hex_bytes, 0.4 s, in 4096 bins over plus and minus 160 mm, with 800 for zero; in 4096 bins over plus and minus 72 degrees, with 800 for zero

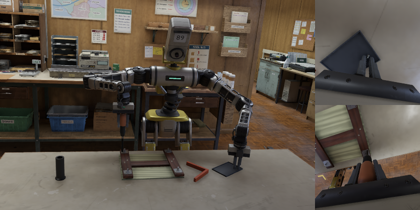R -152 558 1507, 1 100 1, -99 1 -14, 34. L 477 740 1453, 0 100 0, 99 0 -14, 10. Base. Camera 1515, 2 28 96, 100 -6 0

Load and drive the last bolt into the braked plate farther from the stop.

7FE801835800800800C68800800800800800800E8C800800800
